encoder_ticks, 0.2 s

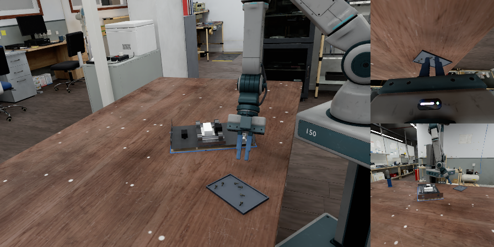R joints 66 39 18 141 91 23 -6, 361 -156 58, 45 34 -83, -67 74 -6, 12. Torso joints 524. Base. Camera 864 394 497, -45 -80 -40, -85 52 -7
2794,2496,2252,3657,3087,2308,1979,12,524,0,0,2048

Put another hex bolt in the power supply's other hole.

2801,2558,2280,3656,3196,2388,1892,12,524,0,0,2048
